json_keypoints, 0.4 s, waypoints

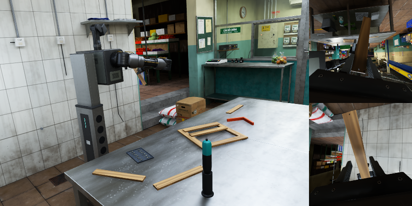R 596 47 302, 41 81 -42, -91 32 -28, 52. L 613 147 361, -20 -90 -39, 91 -32 27, 38. Base. Camera -1220 -1533 588, 76 60 -25, 60 -80 -7
{"right": {"points": [546.6, -50.0, 352.1, 628.9, 35.3, 311.6, 563.7, 58.3, 291.5]}, "left": {"points": [637.7, 255.2, 407.6, 639.8, 137.8, 369.2, 587.1, 156.4, 353.4]}, "base": [0.0, 0.0, 0.000]}

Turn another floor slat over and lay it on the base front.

{"right": {"points": [545.7, -75.6, 349.8, 631.6, 6.3, 309.5, 567.5, 32.2, 289.6]}, "left": {"points": [651.0, 225.5, 407.9, 643.8, 110.1, 367.8, 600.8, 127.4, 354.8]}, "base": [-4.6, 0.0, 0.003]}
